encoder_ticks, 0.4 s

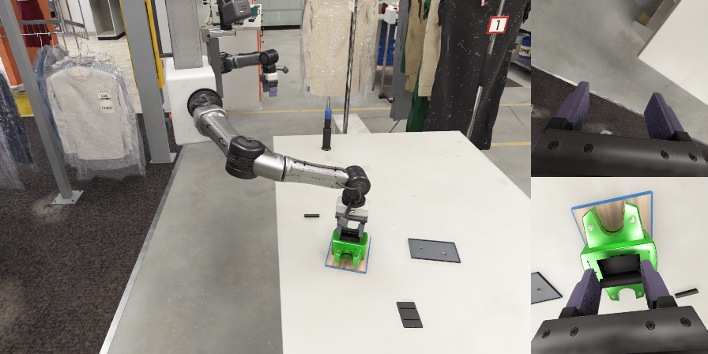R joints 94 83 -110 74 95 -76 109, 418 -686 103, -1 0 -100, -87 49 1, 54. L joints 69 71 -59 126 91 -103 64, 401 341 222, 0 0 -100, 17 -98 0, 74. Torso joints 261. Base. Camera -33 -1605 878, 17 85 -50, 98 -22 -3
3122,2997,802,2895,3129,1186,3293,54,2838,2850,1372,3480,3085,879,2772,74,261,0,0,2048

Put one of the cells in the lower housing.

3119,2995,801,2890,3131,1191,3293,48,2838,2850,1372,3480,3085,879,2773,74,261,0,0,2048
